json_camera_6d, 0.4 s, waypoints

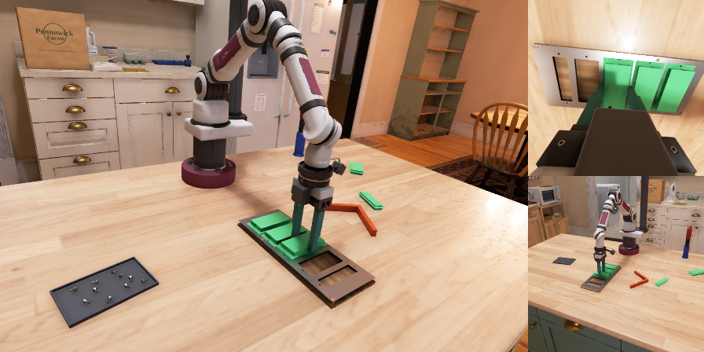R 86 137 706, -9 92 39, -60 -37 71, 42. Camera 431, 9 -92 -39
{"arm": {"position": [0.086, 0.137, 0.706], "rotation": [-0.797, 0.165, -0.581, -0.596, -0.366, 0.715], "gripper": 0.042}}

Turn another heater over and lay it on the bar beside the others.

{"arm": {"position": [0.086, 0.140, 0.708], "rotation": [-0.802, 0.156, -0.576, -0.588, -0.372, 0.718], "gripper": 0.032}}
